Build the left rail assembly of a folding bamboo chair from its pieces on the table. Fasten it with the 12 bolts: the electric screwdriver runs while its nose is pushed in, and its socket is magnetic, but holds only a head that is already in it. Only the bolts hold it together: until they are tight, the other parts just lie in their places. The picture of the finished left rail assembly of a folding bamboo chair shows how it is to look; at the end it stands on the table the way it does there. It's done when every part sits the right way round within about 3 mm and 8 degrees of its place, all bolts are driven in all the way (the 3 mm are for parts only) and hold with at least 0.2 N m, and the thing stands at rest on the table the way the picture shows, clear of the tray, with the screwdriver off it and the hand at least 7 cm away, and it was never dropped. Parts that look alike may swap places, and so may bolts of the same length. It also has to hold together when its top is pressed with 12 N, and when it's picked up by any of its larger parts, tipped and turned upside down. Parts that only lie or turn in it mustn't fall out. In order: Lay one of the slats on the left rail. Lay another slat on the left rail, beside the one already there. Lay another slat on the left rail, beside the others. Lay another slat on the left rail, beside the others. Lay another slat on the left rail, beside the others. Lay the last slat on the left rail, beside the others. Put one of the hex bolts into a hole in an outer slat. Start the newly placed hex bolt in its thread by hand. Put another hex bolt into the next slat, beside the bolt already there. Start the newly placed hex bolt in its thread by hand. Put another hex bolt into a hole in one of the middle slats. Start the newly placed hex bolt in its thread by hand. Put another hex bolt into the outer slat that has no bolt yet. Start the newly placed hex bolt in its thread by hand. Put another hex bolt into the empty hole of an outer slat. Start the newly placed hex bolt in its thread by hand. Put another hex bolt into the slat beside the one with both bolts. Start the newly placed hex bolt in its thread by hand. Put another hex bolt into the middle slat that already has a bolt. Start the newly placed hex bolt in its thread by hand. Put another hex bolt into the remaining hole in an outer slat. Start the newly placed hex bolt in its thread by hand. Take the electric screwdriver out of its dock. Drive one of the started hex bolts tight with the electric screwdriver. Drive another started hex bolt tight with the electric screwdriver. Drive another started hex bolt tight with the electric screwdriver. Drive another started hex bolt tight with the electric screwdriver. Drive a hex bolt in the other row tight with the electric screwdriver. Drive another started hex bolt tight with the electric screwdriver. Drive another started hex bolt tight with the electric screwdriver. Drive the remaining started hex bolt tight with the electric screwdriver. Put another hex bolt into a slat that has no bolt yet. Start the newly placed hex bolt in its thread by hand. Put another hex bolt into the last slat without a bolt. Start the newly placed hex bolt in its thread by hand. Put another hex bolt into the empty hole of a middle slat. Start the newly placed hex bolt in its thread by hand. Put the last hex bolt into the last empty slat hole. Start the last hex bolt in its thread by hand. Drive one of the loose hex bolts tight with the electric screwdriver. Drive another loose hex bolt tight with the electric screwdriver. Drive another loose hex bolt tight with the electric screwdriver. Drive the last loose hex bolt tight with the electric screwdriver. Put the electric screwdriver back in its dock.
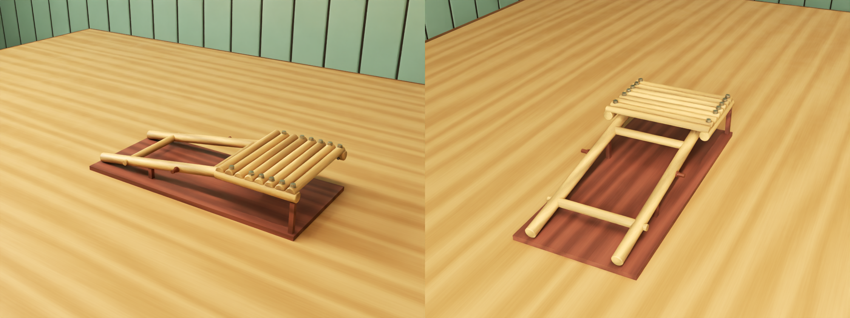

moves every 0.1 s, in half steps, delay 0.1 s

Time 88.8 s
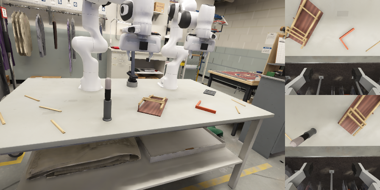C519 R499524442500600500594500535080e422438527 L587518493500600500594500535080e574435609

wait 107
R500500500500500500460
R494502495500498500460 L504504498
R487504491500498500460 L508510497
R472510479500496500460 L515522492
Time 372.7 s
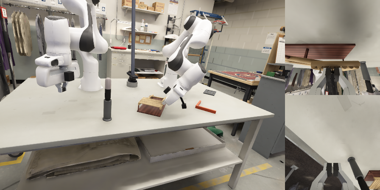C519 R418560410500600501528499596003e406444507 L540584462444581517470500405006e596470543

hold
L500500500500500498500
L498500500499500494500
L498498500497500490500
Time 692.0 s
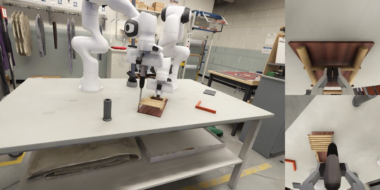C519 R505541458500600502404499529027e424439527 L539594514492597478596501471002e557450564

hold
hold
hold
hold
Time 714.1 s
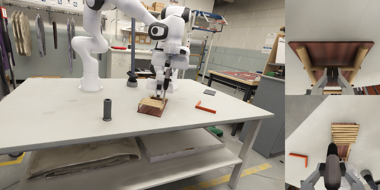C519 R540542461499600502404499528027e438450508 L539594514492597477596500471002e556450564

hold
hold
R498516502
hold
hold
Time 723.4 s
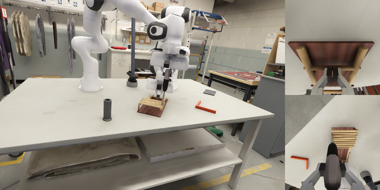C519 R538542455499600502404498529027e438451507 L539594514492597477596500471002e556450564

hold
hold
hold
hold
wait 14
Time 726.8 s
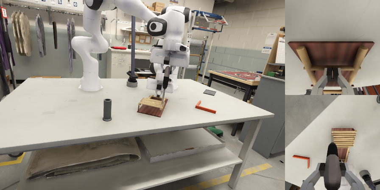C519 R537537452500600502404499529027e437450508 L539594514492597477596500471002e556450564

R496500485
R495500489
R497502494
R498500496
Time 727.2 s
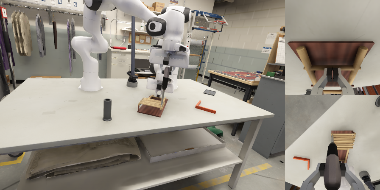C519 R536538449499600502404499529027e437451506 L539594514492597477596500471002e556450564

hold
R500498500
hold
hold
hold
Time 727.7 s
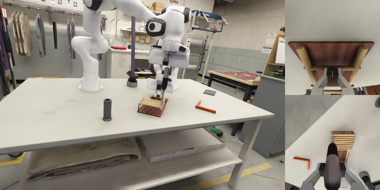C519 R535538449499600502404499529027e437451506 L539594514492597477596500471002e556450564

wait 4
R500500500
R502506500
R502512500
R502514500
R500514500
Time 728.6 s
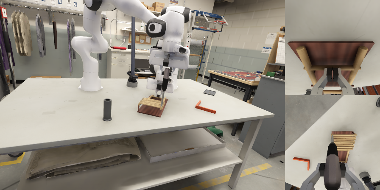C519 R536539449499600502404499529027e437451506 L539594514492597477596500471002e556450564

R498516500
hold
R498512500
hold
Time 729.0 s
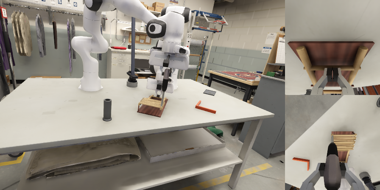C519 R536540449499600502404499529027e438452505 L539594514492597477596500471002e556450564

R500514502
hold
R500512500
R498512500
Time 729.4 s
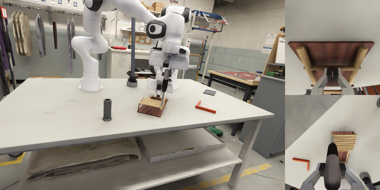C519 R536540449499600502404499529027e438452505 L539594514492597477596500471002e556450564

hold
R498512500
R498512500
hold
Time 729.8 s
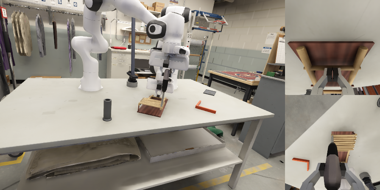C519 R536541449499600502404499529027e438452505 L539594514492597477596500471002e556450564

hold
hold
hold
hold
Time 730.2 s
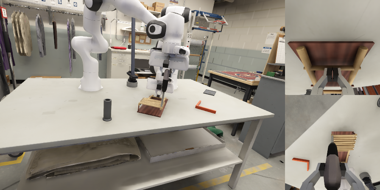C519 R536541449499600502404499529027e438452505 L539594514492597477596500471002e556450564

hold
hold
R498512500
hold
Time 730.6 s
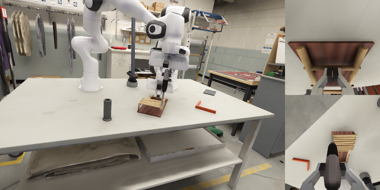C519 R536541449499600502404499529027e438452505 L539594514492597477596500471002e556450564

R498514500
hold
R498514500
hold
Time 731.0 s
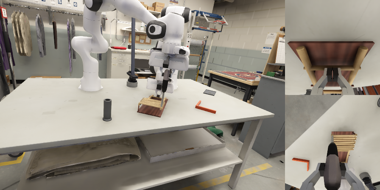C519 R536541449499600502404499529027e438452505 L539594514492597477596500471002e556450564

hold
hold
hold
hold
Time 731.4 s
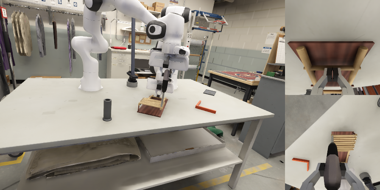C519 R536541449499600502404499529027e438452505 L539594514492597477596500471002e556450564

hold
hold
hold
hold
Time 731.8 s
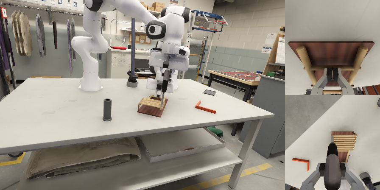C519 R536541449499600502404499529027e438452505 L539594514492597477596500471002e556450564

R498514500
hold
hold
R498514500
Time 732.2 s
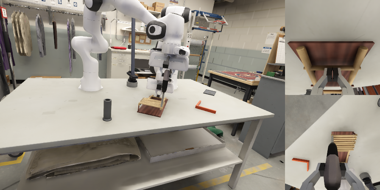C519 R536541449499600502404499529027e438452505 L539594514492597477596500471002e556450564

hold
R498516500
hold
hold
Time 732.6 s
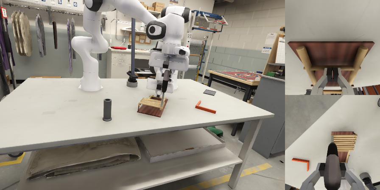C519 R536542449499600502404499529027e438452505 L539594514492597477596500471002e556450564

hold
hold
hold
hold
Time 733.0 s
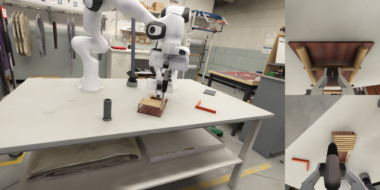C519 R536542449499600502404499528027e438452505 L539594514492597477596500471002e556450564

hold
hold
hold
hold
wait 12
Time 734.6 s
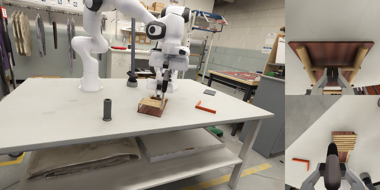C519 R536542449499600502404499529027e438452505 L539594514492597477596500471002e556450564

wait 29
R498514500
R498512500
R498510500
R498506500
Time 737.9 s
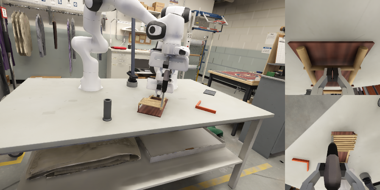C519 R536542449499600502404499529027e438452505 L539594514492597477596500471002e556450564

R498502500
R500498500
R500492500
R500486500
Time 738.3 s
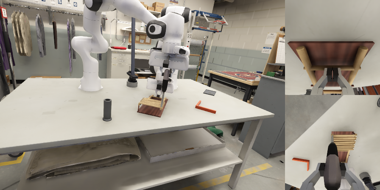C519 R536541449499600502404499529027e438452505 L539594514492597477596501471002e556450564

R498474500
R498464500
R498456498 L502510500
R498446496 L500508502
